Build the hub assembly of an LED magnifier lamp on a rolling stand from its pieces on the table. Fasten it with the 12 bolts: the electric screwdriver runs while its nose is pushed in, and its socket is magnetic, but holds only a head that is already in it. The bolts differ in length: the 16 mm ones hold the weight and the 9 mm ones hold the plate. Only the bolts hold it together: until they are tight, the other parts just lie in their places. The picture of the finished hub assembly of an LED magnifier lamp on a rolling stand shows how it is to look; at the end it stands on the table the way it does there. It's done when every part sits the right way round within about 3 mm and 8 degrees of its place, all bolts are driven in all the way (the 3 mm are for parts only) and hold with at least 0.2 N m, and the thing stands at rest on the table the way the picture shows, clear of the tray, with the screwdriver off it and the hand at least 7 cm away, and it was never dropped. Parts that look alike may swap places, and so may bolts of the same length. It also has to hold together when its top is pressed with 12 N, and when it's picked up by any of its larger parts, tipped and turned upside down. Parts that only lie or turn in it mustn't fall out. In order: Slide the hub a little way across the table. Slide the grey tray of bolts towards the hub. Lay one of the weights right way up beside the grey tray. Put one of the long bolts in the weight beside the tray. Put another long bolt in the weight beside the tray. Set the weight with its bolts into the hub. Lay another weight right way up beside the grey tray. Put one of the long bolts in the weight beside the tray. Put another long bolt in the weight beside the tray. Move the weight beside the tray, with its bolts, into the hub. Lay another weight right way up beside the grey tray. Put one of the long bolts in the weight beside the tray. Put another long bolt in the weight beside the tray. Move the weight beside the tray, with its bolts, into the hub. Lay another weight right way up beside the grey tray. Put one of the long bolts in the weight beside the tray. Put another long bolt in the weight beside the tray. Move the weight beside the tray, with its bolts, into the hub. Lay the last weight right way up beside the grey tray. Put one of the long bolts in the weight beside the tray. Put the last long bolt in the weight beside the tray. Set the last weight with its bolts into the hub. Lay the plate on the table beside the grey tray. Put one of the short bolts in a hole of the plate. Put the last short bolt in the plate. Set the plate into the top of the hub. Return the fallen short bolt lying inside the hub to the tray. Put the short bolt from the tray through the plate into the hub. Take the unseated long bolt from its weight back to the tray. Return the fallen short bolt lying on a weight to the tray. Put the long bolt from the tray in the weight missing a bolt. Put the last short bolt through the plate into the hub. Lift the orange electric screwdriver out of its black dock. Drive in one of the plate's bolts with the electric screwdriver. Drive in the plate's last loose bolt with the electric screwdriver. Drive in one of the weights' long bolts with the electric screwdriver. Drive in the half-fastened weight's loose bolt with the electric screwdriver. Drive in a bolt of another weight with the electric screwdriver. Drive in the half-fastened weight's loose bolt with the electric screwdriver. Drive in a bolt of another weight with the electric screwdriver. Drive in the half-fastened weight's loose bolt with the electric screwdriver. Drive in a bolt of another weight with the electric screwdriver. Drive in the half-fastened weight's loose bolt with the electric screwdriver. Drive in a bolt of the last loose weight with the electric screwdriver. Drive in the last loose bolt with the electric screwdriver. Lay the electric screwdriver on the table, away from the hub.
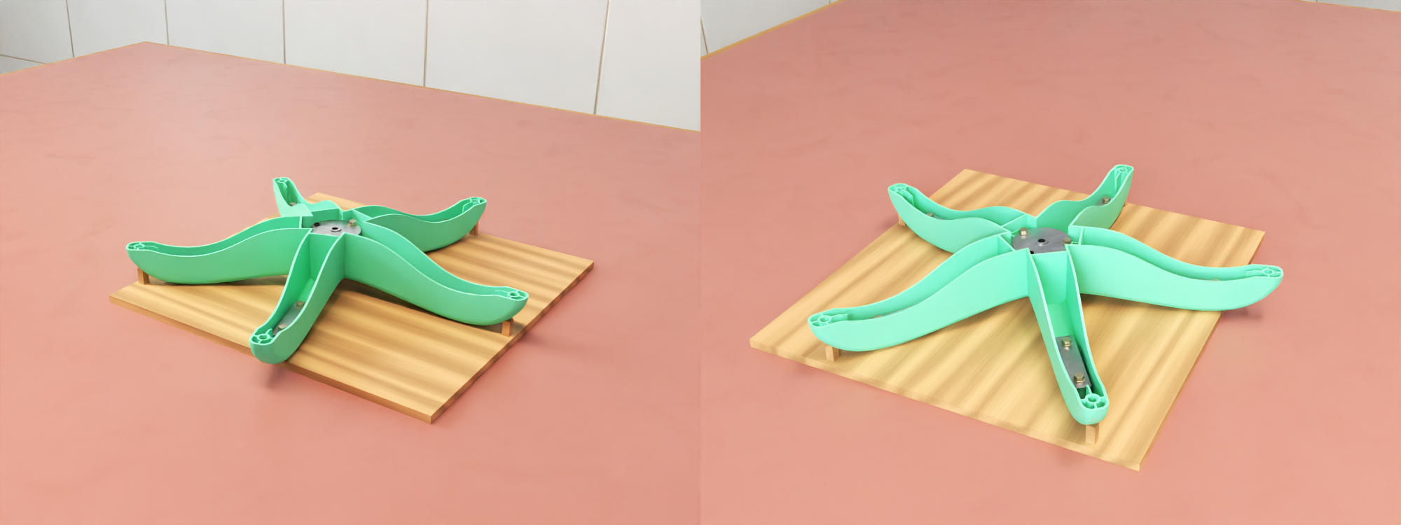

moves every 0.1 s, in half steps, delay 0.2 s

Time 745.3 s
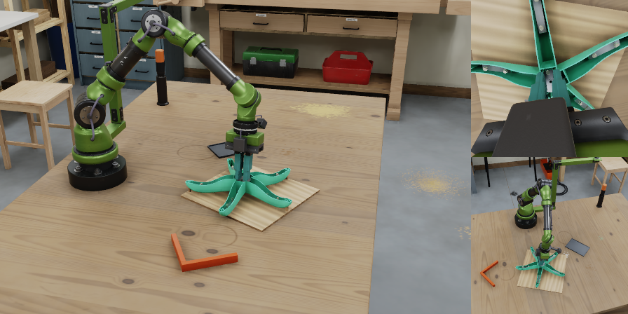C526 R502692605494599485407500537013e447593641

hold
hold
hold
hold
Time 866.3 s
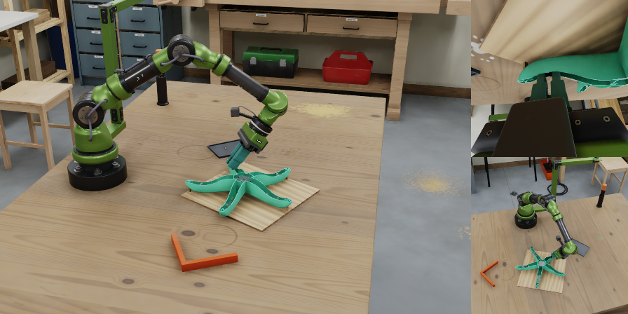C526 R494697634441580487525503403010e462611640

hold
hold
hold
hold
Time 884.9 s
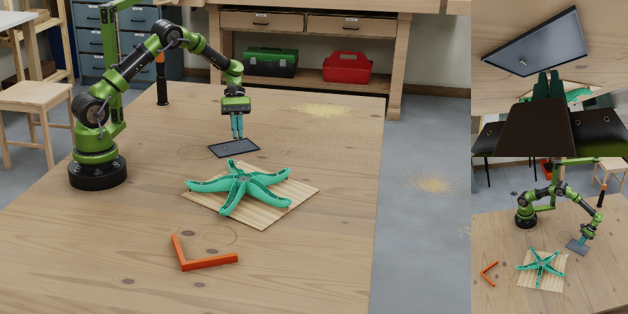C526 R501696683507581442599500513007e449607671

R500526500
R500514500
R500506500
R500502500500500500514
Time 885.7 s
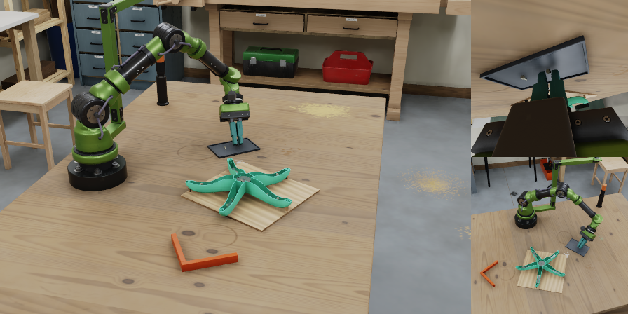C526 R501703684510581442598500517012e450611673

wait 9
Re488498514
hold
hold
hold
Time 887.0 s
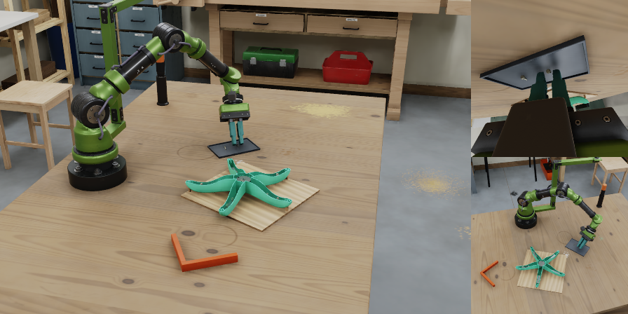C526 R501703684510581442599500517013e449610674

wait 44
R500488500
R500466500500500500519
R500458500494500498500
R501464503482500498500
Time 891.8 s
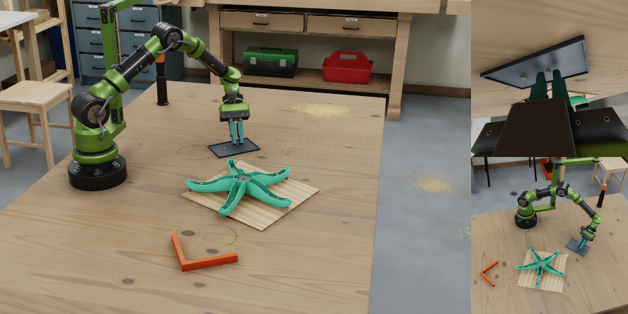C526 R501702684510581442598500517013e449610675

R499476504473500497500
R498488503470500494500
R501496503468500493500
R501498503467500495500
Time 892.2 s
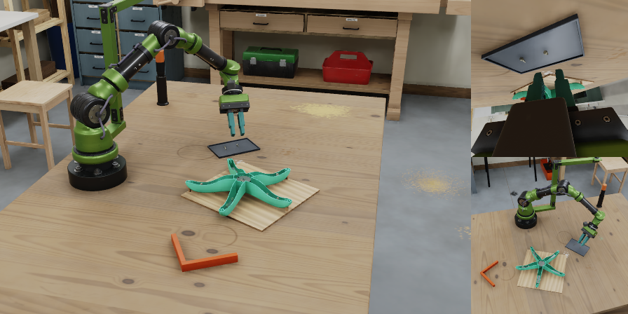C526 R501694685511574433598501517027e446610678

R499498504472500496500
R499498504478500497500
R499498502485500497500
hold
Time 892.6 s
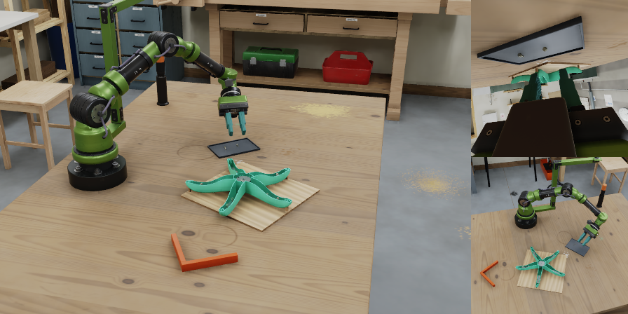C526 R501693686514556418599500517032e444620688

hold
hold
Re507500493
hold
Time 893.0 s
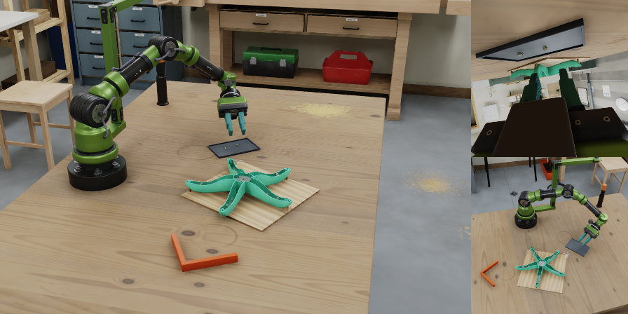C526 R501693686515550415599500517032e444623690

hold
R500500500
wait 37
R500502500500492500479
R503506499500480500500
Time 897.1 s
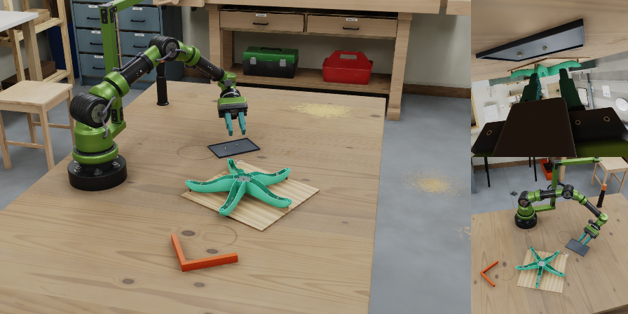C526 R501693686515550415599500517032e445623689

R503508499500472500500
R502508501500468500500
R501510503500476500500
R499514502500488500500
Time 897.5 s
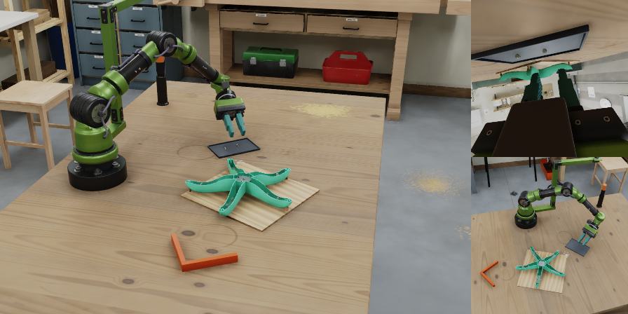C526 R501694686528550418595500533021e443619688

R500516500
R500518500
R500516500
R500514500
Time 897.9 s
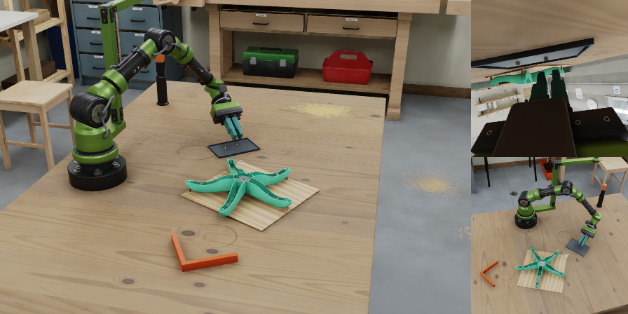C526 R501697686535550421591500541011e442617688

R500512500
R500510500
R500510500
R500508500
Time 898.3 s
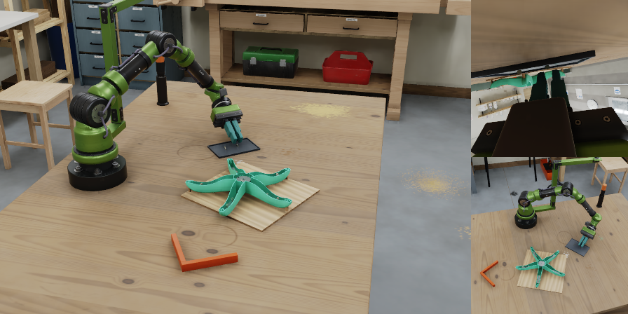C526 R501700686535550421591500540011e443619688

R500508500
R500508500
R500506500
hold
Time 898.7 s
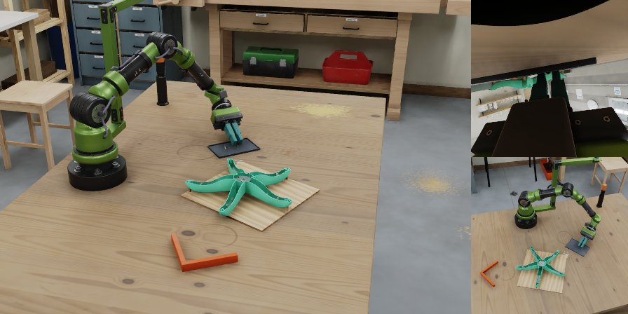C526 R501702686535550421591500540011e443620689

R500504500502500501489
hold
hold
hold
R498504499
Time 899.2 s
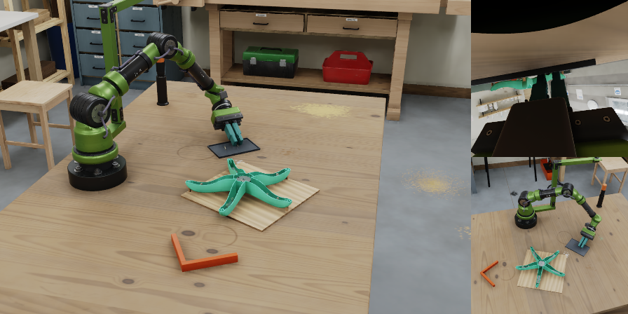C526 R501702686535550421592500540011e443620689

hold
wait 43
R498504499500500500515
R498504499500500500506
hold
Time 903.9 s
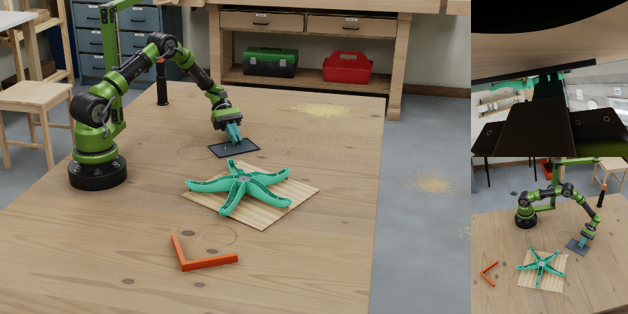C526 R501702686535550421592500540005e443620689

hold
hold
hold
hold
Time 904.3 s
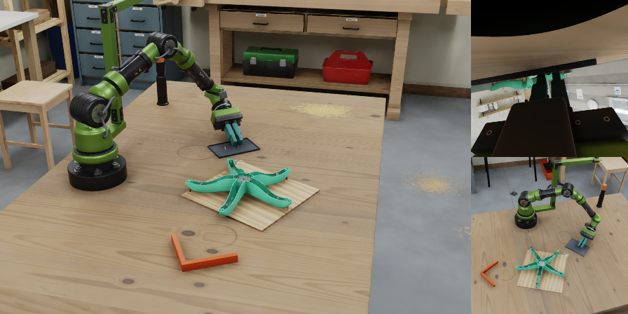C526 R501702686535550421592500540011e443620689

R500502500
R500500500
hold
R501498498
R501500498
hold
R498504499
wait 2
R500504500499500502489
hold
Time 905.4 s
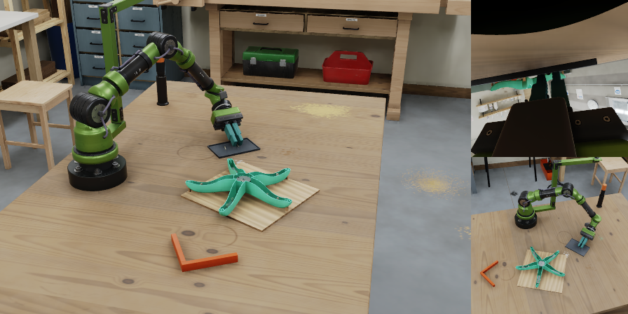C526 R501702686535550421592500540011e443620689

hold
hold
hold
hold
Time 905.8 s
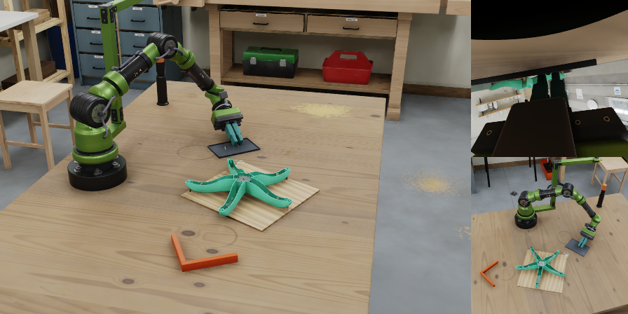C526 R501702686535550420592501540000e443621689

hold
hold
hold
hold
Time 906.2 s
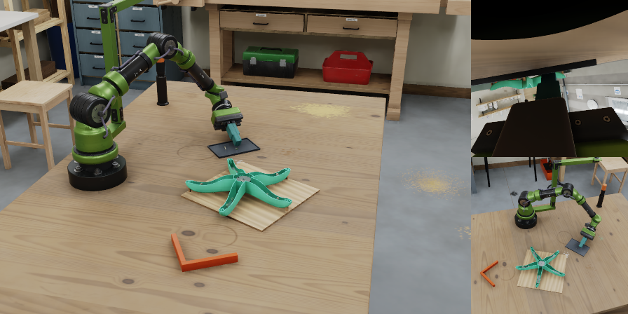C526 R501702686535550420592501540000e443621689

hold
hold
hold
hold
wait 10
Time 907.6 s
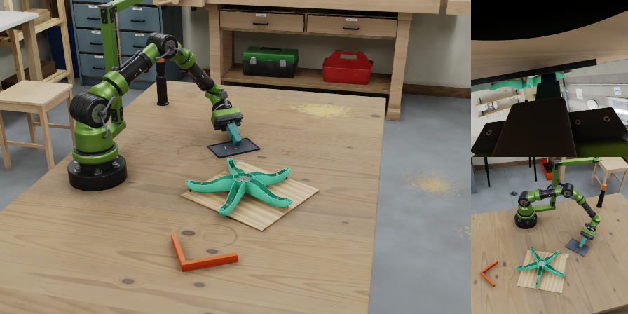C526 R501702686535550420592501540000e443621689

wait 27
R498502499
R498498499
R500494500502500501532
R500488500
R500482500
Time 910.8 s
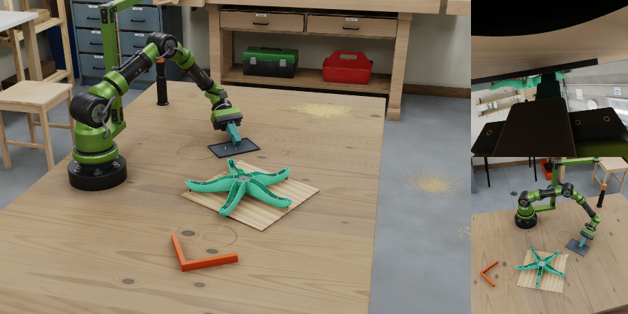C526 R501702686535550421591501540000e443620689

R500476500
R500474500
R499474502
R499476502
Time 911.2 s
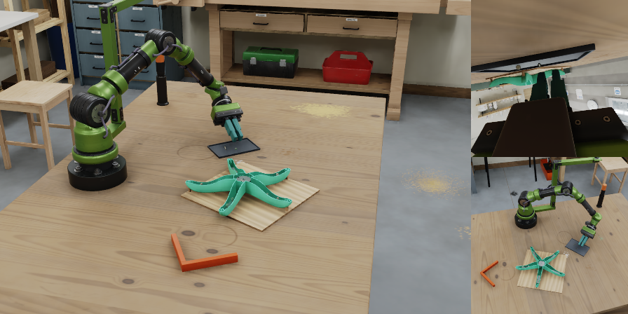C526 R501698686535551421591501540017e442617688

R499482502
R500490500
hold
hold
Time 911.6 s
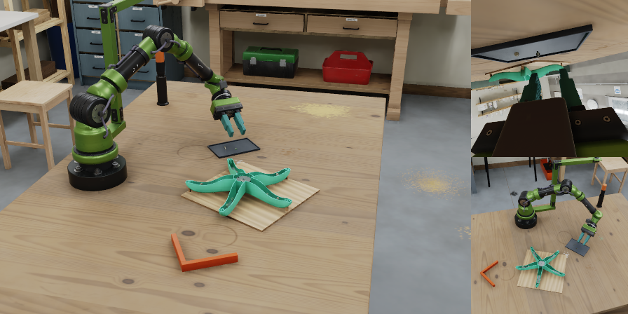C526 R501693686534550421591501540032e441614687

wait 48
R491500496500506500500
R478500493500514500500
R467500488500522500500
R461500486500526500500
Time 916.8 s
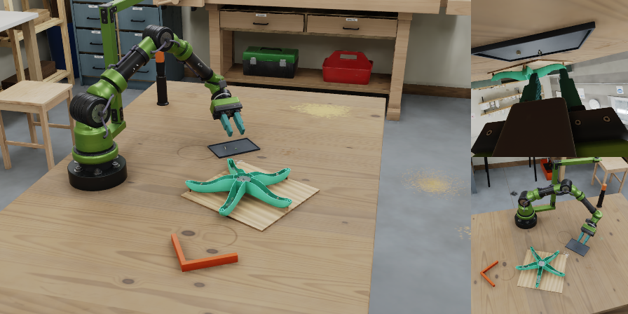C526 R500693685532550420593501537032e441614687

R464500486500524500500
R472500488500518500500
R484500494500510500500
R494500498
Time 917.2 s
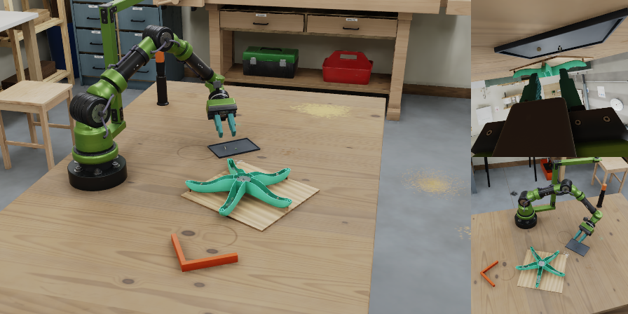C526 R492693682518551416598501521032e441614687

hold
hold
Re508502496
hold
hold
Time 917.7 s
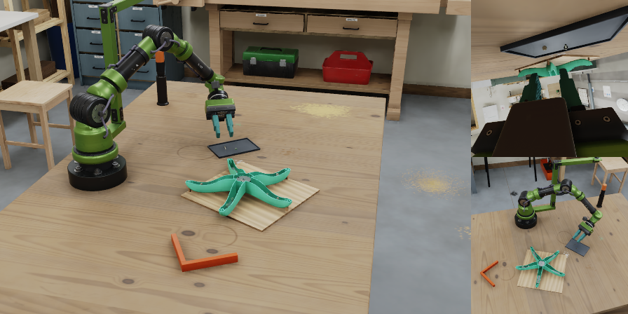C526 R491693682515551415598501518032e441614687

hold
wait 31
R500500500500502500479
R500506500
R500514500500500500500
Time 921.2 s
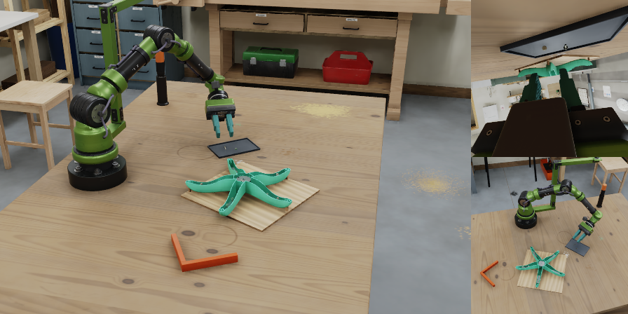C526 R491693682515550415598501518032e442614686

R500518500
R500518500
R500516500
R500516500
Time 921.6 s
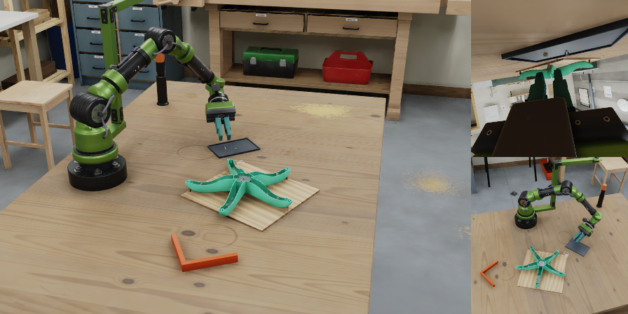C526 R491696682515550415598501517011e443616687

R500516500
R500514500
R500510500
R500510500
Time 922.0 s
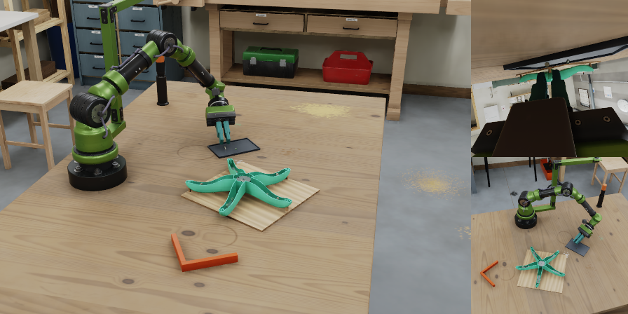C526 R491699682515550415598501517011e443618687

R500508500
R500508500
R502508501
R502508501
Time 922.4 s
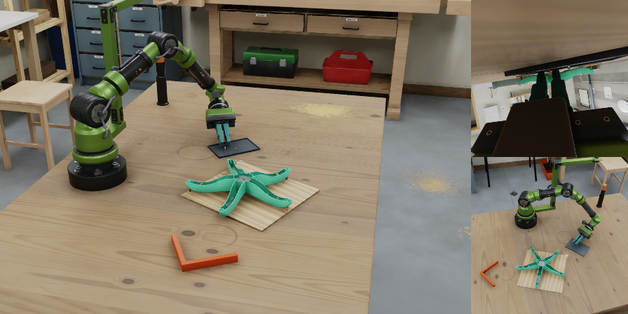C526 R491701682515550415598501517011e444619688

R500504500
R497502501500500500489
hold
hold
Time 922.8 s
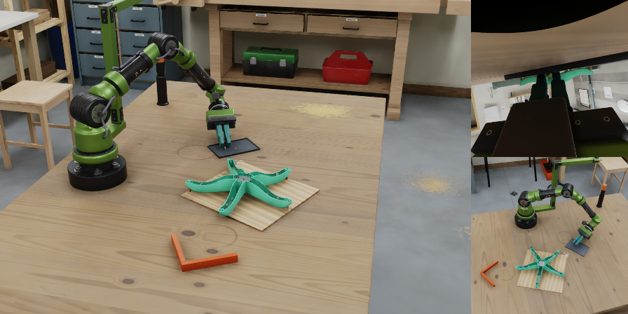C526 R491702682515550415598500517011e444620688

hold
hold
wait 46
R500496500
R500476500
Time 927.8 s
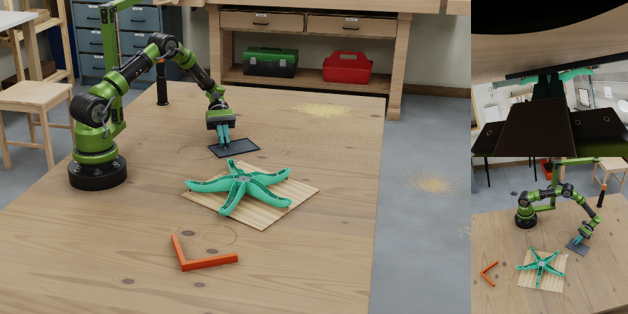C526 R491702682515550415598500517006e444620688

R501454496503502499500
R497448486510512499500
R497452476516520501500
R497462472521524502500
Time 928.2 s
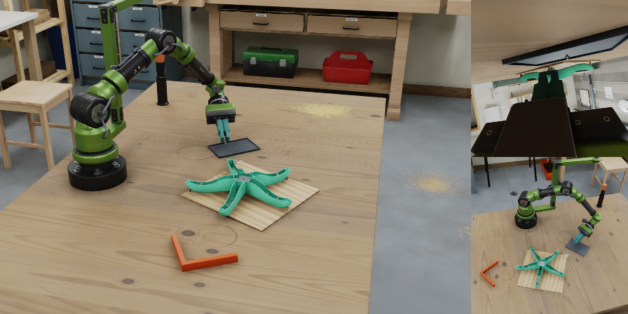C526 R491696681514552416599500516006e443617687

R496470471522526500500
R496476471523528498500
R498482470523528498500
R500486471521528497500
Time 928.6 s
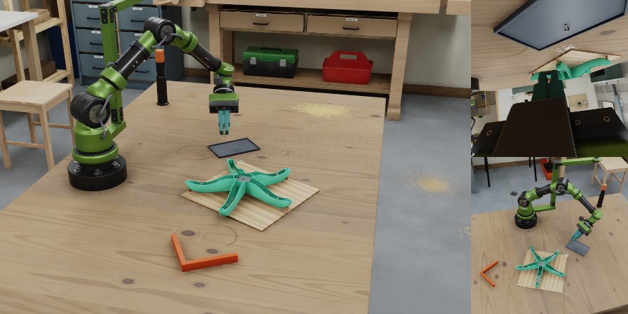C526 R490688675499565424600499497006e444606677

R497492472522528496500
R497496472523526494500
R499498473522526493500
R501500474522526493500
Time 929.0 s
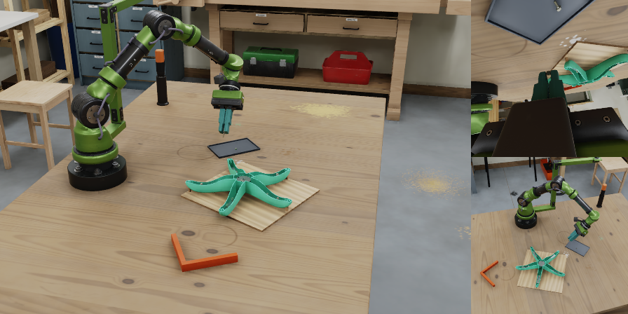C526 R489685669486577438597499476006e445600667

R502502472521526490500
R502502472521528490500
R502502472521528490500
R502502472519526489500
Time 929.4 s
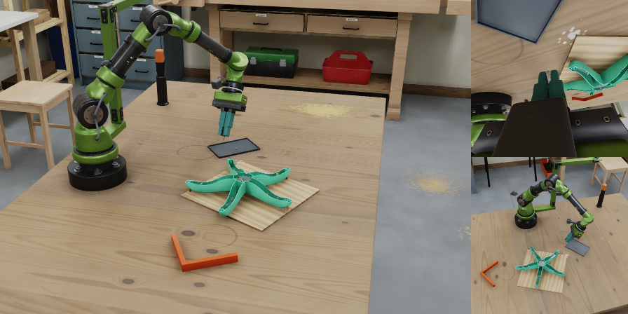C526 R490685663480587455590498456006e444594657

R502502472518526488500
R503502473517526485500
R504502472517526485500
R504502472517526485500
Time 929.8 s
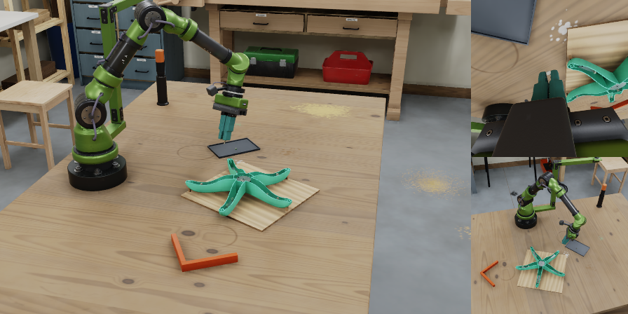C526 R490686656481594473579498438006e441590649

R504502472516528484500
R504502472515528481500
R506504470515526481500
R507504471514526483500
